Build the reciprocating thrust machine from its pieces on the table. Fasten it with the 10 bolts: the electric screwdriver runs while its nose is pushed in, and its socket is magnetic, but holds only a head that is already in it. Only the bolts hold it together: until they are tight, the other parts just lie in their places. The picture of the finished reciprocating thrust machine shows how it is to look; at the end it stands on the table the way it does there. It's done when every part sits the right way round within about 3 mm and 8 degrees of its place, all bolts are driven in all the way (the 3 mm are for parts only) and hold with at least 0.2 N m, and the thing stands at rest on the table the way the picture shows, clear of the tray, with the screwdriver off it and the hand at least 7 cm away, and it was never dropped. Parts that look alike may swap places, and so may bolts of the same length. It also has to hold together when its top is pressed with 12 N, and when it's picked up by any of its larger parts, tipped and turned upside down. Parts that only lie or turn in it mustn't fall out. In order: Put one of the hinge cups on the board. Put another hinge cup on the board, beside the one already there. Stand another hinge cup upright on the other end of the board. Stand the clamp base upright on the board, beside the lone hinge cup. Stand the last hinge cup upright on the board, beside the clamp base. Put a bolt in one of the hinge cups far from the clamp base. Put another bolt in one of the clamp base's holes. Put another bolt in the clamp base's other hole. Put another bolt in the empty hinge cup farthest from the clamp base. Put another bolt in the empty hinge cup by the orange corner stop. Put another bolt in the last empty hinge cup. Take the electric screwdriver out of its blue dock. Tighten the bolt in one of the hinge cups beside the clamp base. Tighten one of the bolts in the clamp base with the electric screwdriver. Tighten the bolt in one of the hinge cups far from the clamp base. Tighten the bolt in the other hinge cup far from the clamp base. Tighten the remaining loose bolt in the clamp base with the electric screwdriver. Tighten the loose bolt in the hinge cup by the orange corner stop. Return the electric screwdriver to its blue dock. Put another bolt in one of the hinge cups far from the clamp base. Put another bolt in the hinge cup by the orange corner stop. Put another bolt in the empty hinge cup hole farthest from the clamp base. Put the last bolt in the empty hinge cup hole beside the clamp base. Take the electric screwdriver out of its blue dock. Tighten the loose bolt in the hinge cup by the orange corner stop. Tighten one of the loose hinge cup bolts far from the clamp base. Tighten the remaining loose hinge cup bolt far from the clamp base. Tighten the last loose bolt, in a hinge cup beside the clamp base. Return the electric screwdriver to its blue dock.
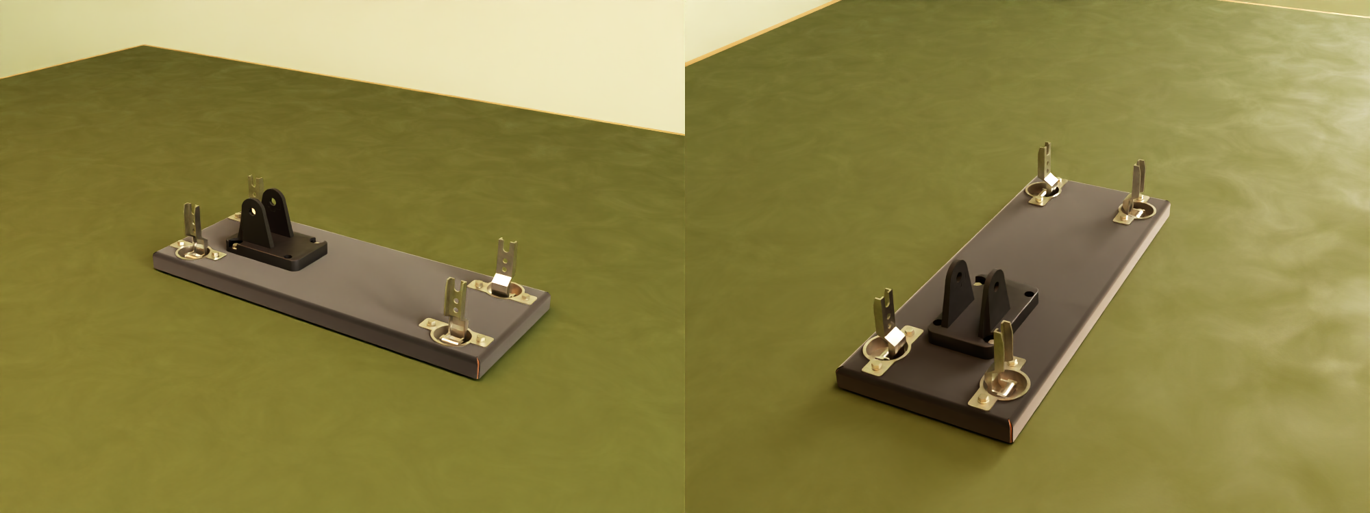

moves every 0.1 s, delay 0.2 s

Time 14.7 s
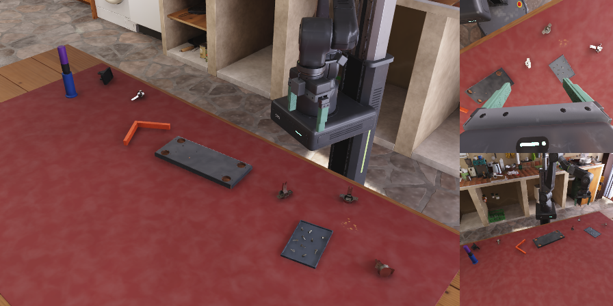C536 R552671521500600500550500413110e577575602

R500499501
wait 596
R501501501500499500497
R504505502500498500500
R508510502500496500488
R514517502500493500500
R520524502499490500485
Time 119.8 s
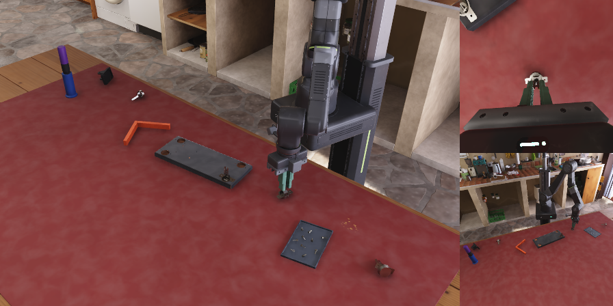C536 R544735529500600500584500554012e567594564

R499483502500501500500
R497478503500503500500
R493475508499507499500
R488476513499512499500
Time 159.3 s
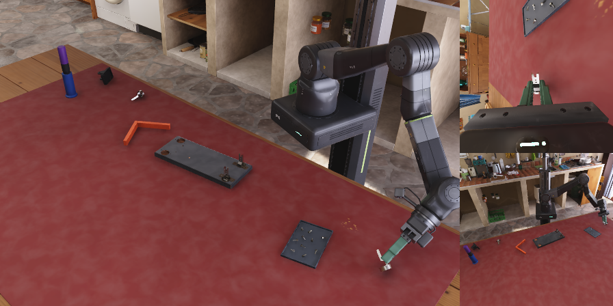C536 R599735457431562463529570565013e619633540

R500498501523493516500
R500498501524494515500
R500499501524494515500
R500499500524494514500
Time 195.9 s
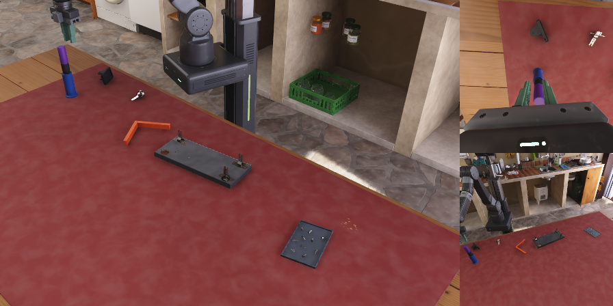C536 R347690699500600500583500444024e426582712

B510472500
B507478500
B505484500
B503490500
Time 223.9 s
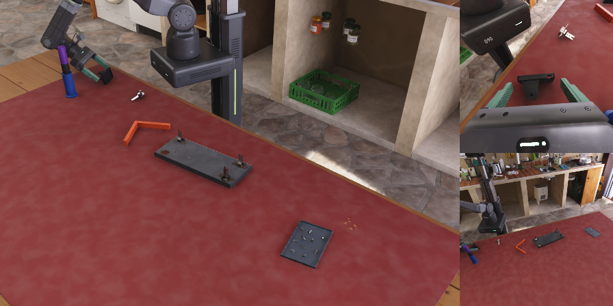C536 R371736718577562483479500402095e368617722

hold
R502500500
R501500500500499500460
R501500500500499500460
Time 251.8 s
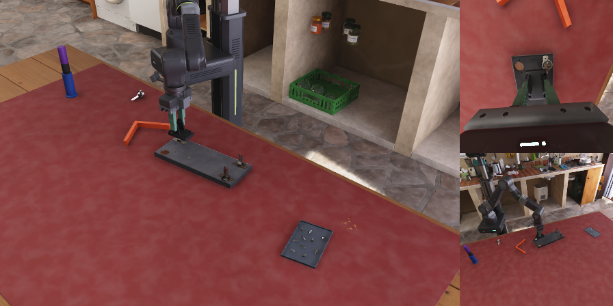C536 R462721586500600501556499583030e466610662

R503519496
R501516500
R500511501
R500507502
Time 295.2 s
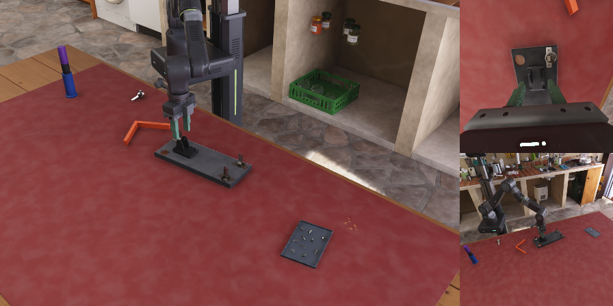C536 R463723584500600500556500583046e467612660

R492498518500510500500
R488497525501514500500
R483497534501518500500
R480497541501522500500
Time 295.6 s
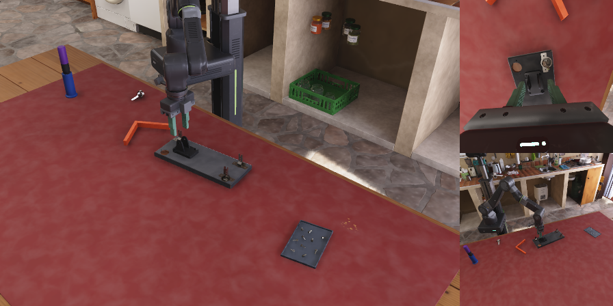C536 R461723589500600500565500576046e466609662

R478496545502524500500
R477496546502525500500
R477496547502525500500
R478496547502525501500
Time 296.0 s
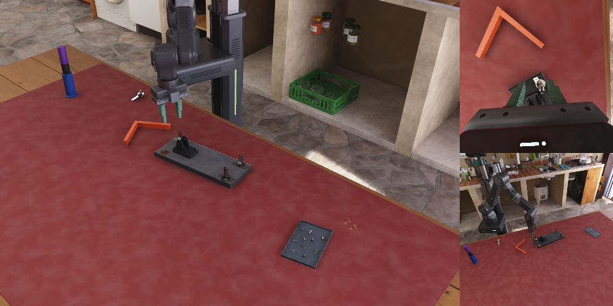C536 R452722607501600502587498549046e462600671

R478496546503525501500
R478496545503525501500
R478496545502525501500
R478496546502525501500
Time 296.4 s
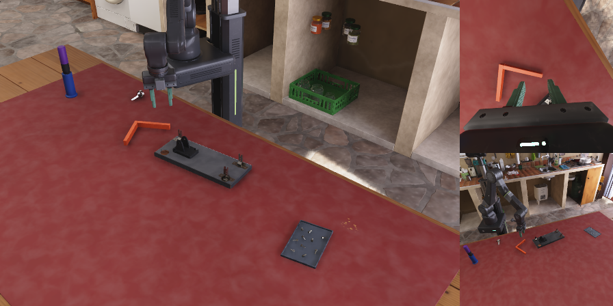C536 R442720627502600505599498513046e456591681

R478496546503525501500
R478496545503525502500
R477496546502525502500
R477496546502525502500
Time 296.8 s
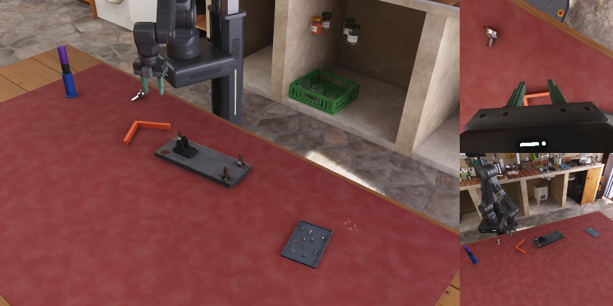C536 R433719647503600507596499474046e451585691

R478496546503524502500
R478496544503524502500
R480497539502521502500
R484498532502517502500
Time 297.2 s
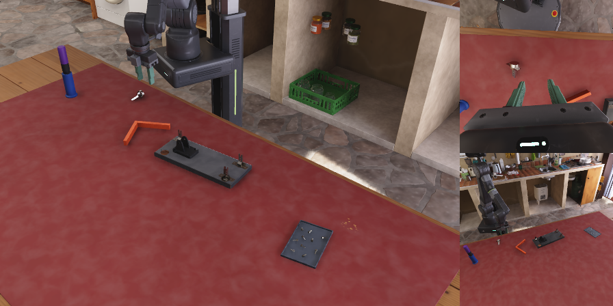C536 R422717670503599510577504436046e445579704

R489499524502512502500
R493499516501508501500
R496499508501504501500
hold
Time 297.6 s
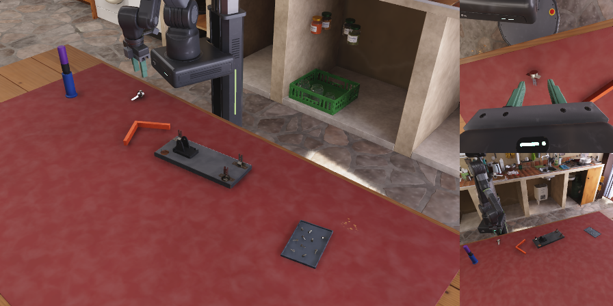C536 R417716680503599511563507423046e443577709

R500500501500500500500
hold
hold
hold
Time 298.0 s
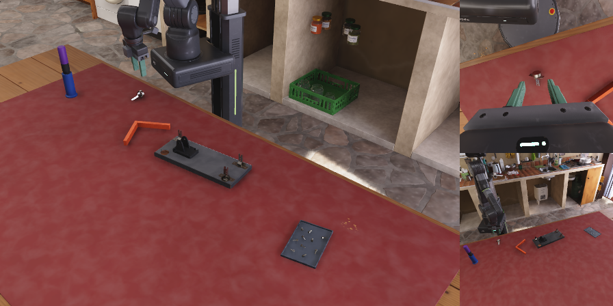C536 R416716682503599512561507421046e443577710

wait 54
R500501500500500500503
R500503500501500500500
R500507501503499499500
R500513501505498499500
R499518500506498499497
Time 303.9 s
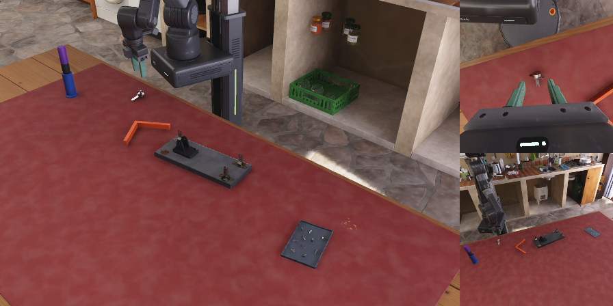C536 R416717681504599513561508421046e442578709

R499522500508498498500
R499524501509497498500
R500522501508497498500
R500517501506498498504
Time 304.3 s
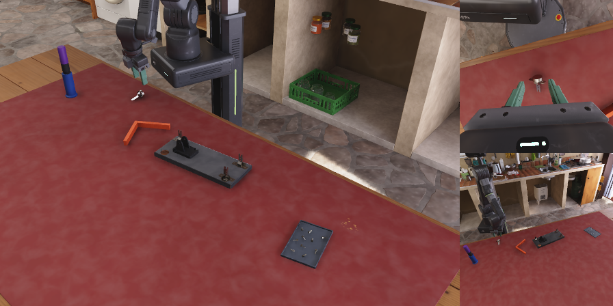C536 R416727681506597526565516425049e438586692

R500511501504499499500
R500507501502499500500
R500503501501500500500
hold
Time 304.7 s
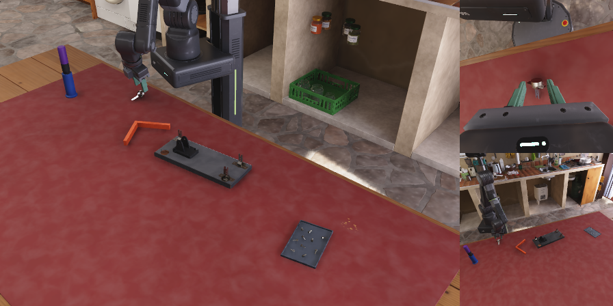C536 R416733682507594532567520428043e436590685

R500499501500500500500
hold
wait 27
R500501501500500500503
R500503502
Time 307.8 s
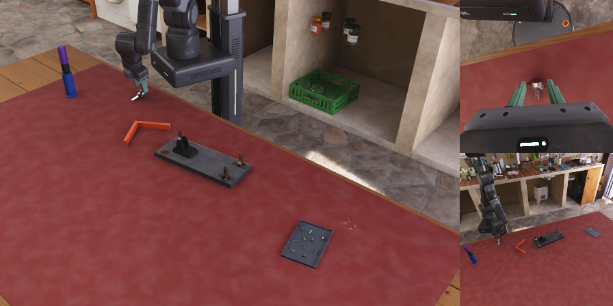C536 R416733681507594533567520428043e435591684

R500505503500500500495
R501508504
R501510505500500499494
R501510505
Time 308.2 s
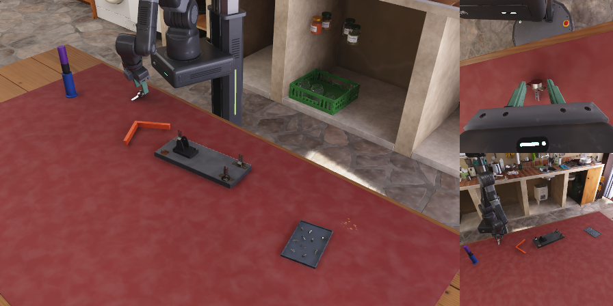C536 R416735682507594533567520428047e435592682

R500509504
R500506503
R500504502
hold
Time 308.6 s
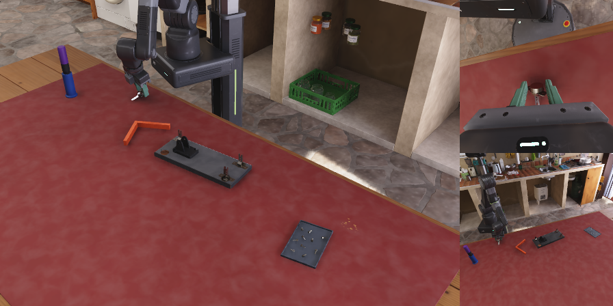C536 R416740684508594533567520428037e433596678

hold
R500499501500500500463
hold
hold
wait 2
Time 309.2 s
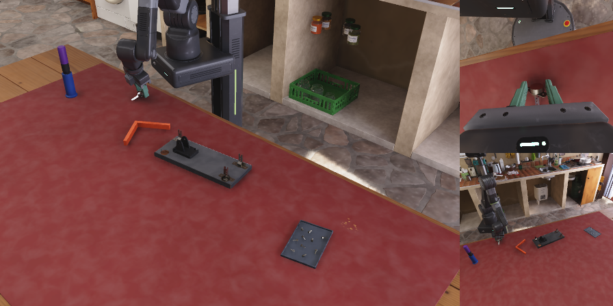C536 R416740684508594533567520428037e433596678

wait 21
R500498501
R500495500
R500491499
R500487497
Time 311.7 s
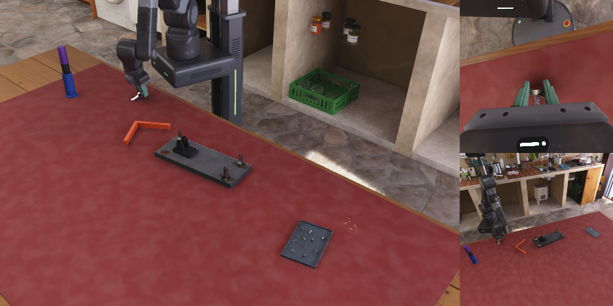C536 R416740684508594533567520428028e433596678

R500484497
R499482497
R499482497
R499484497
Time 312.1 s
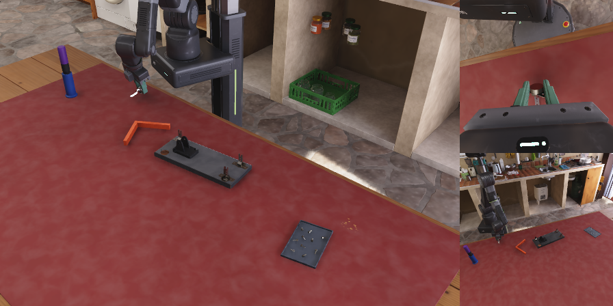C536 R416735683508594533567520428028e435592682

R500489497
R500493498
R500496500
hold
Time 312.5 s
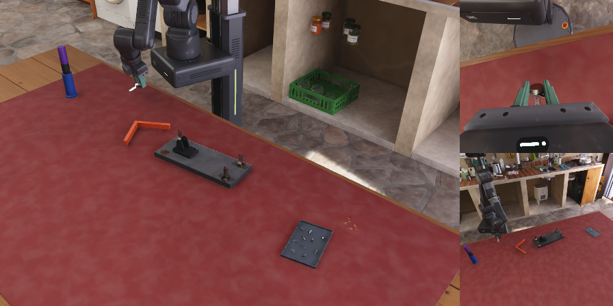C536 R416728681508594533567520428028e437588688

hold
hold
hold
hold
R500499501
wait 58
R500499501499500500506
R500496501497500501500
R500492502495500501514
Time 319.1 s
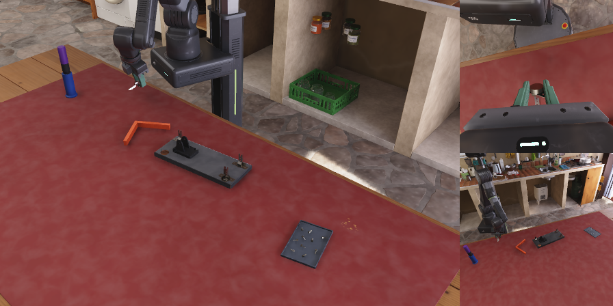C536 R416727681508594533567520428028e437588689

R500488503493500502504
R500485503491500502503
R501484503491500502500
R501484504491500502506
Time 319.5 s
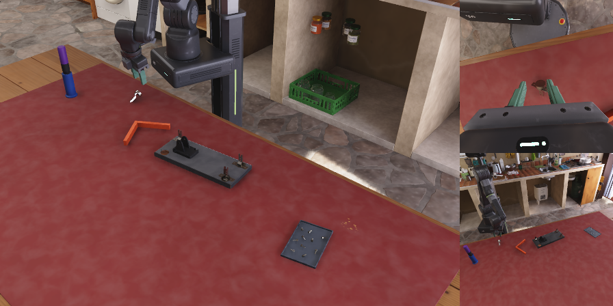C536 R416723681505597525566515427042e438584695

R500487503493500502500
R500491502495500501500
hold
hold
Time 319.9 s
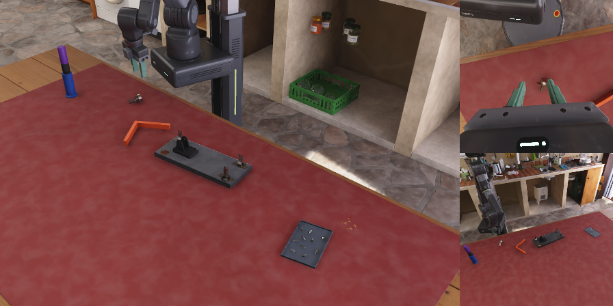C536 R416717682503599512566508425046e442578709

hold
R500499501
hold
hold
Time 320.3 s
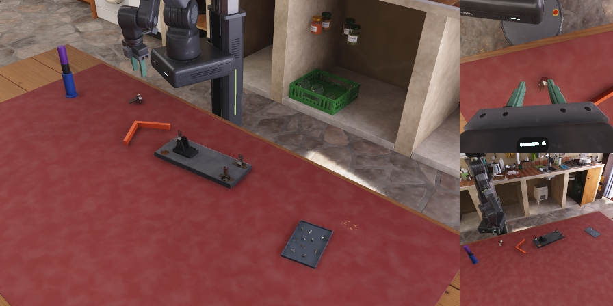C536 R416717682503599512566507425046e442577709

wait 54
R500502500499501500500
R499504498499502499503
R499509497500505497500
R499514495500509495500
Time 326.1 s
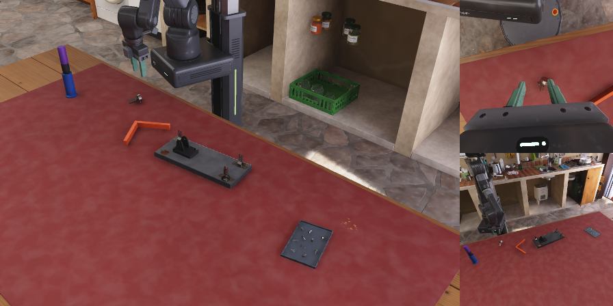C536 R416717682503599511565507425046e442577709

R498519492501511494500
R498522489501513493495
R498522489501514493500
R498519491501512494500
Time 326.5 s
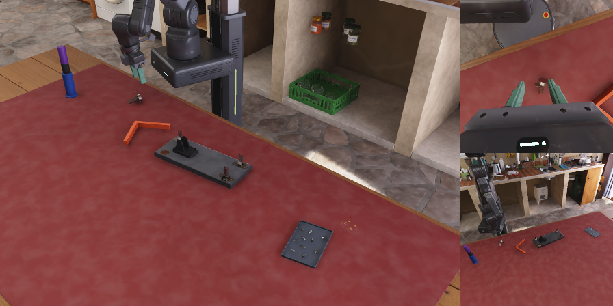C536 R415724679512599511555503416049e437581701

R499515494501509495505
R499510497501506497500
R500504499
hold
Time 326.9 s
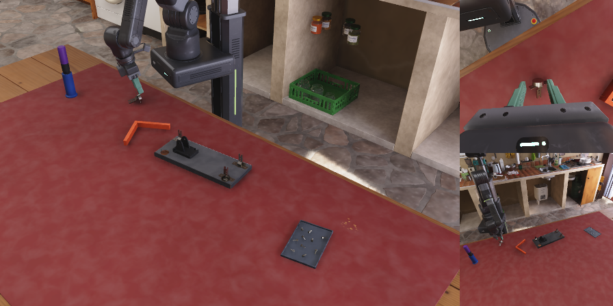C536 R414732675523597510540500408044e429588690

R500500501
R500500501
hold
hold
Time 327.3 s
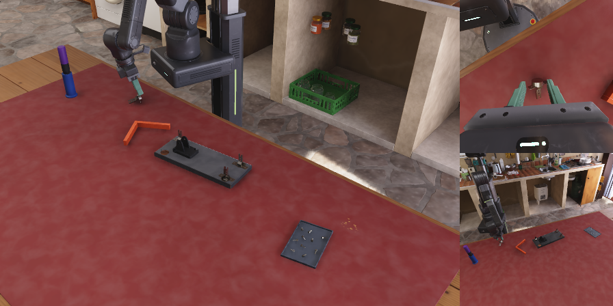C536 R414733675523597510539500408044e428590689

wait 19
R500500501500501500503
R501501501
R501503501500501499494
R502506501
R502509501500501499500
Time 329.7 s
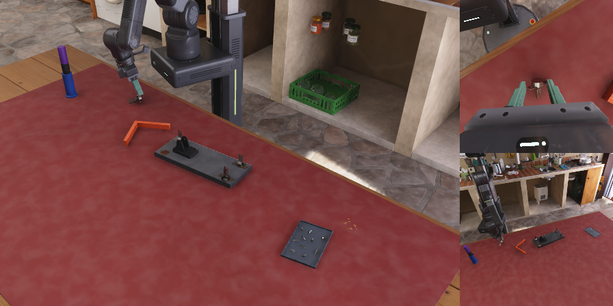C536 R415734675523597510538500408046e427590688

R503511501
R503511502
R503508502
R502505501
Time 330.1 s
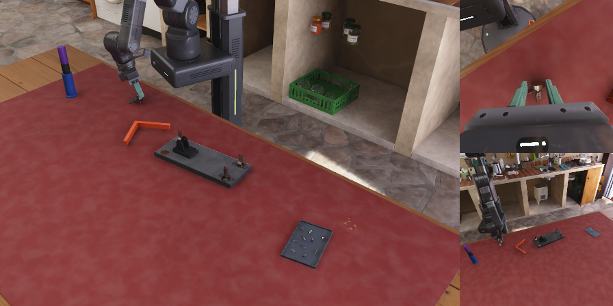C536 R415737675525596510537500407038e426593685

R501503501
hold
hold
R501499501500501500463
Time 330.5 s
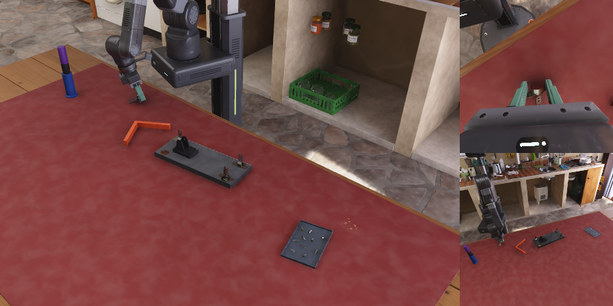C536 R416740675525596510537500407038e425595683

hold
hold
hold
hold
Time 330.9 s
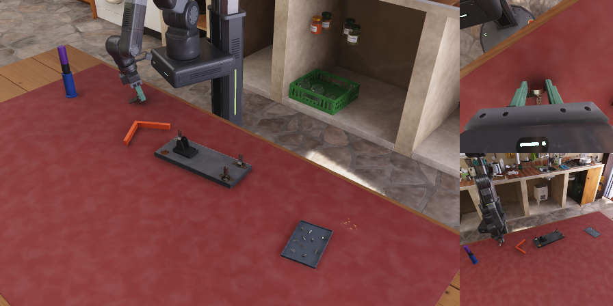C536 R416740675525596510536500407038e425594683

hold
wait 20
R499497500
R499495500
R499491500
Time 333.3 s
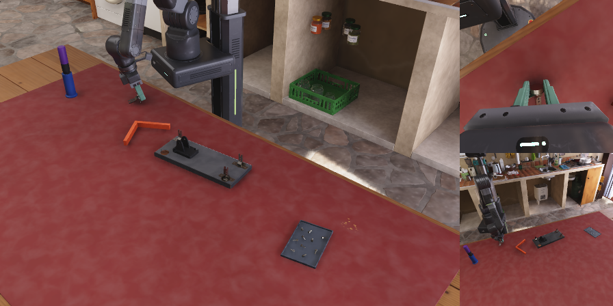C536 R416740675525596510536500407028e425594683

R498487500
R497483500
R496482499
R497483499
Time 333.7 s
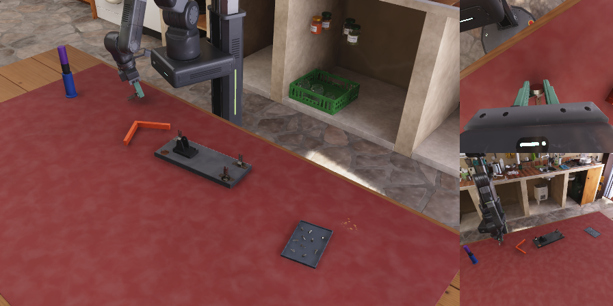C536 R415734675525596510536500407028e427591688

R497484500
R498487500
R499491500
hold
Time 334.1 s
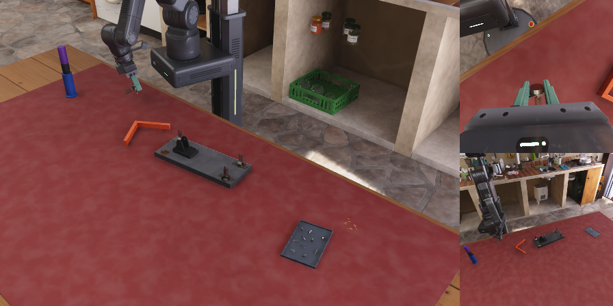C536 R414728674525596510536500407028e429587692

hold
R500500501
hold
R500499501
hold
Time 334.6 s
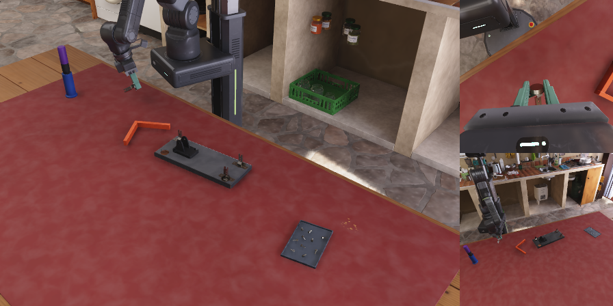C536 R414727674525596510536500407028e429586694

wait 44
R500499501499498500500
R500499501499495500500
R499499500498491499500
R499498499497486499504
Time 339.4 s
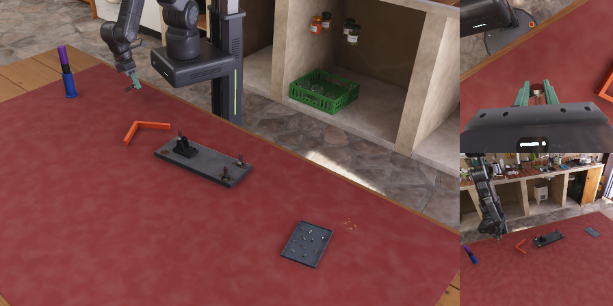C536 R414727674525596510538500408028e430586694

R499497499496480498500
R499496499495475498500
R498496499495473497500
R498496499495473497500
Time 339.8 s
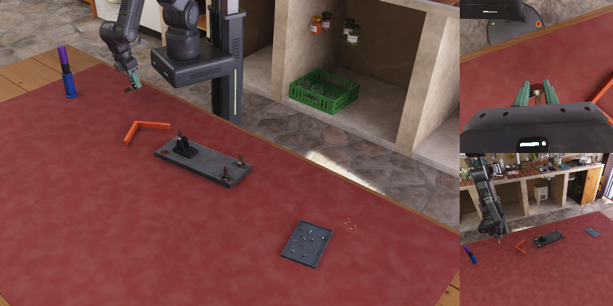C536 R413726673524596511560494420028e430586694

R498497499495473497500
R498496499495472497500
R498496499495472496500
R498496499495472496505
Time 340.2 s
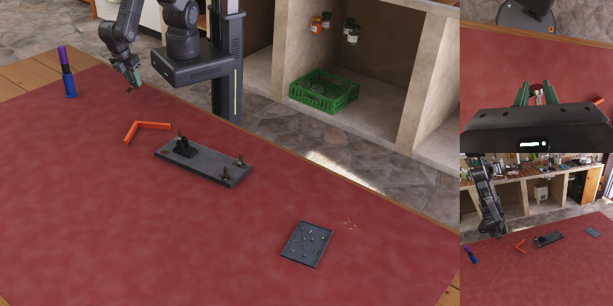C536 R412724672523596514587486453028e430586695

R498496499495472496500
R499496498495472496500
R499496498495472496500
R498496499496472496506
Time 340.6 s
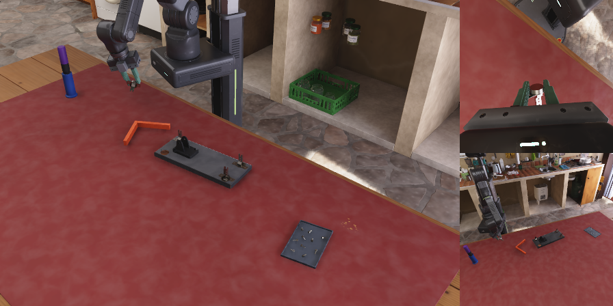C536 R411723672523596516597478495028e431586695

R498496499496472495500
R498496499495472495500
R498496499495472495500
R498496499496472495507
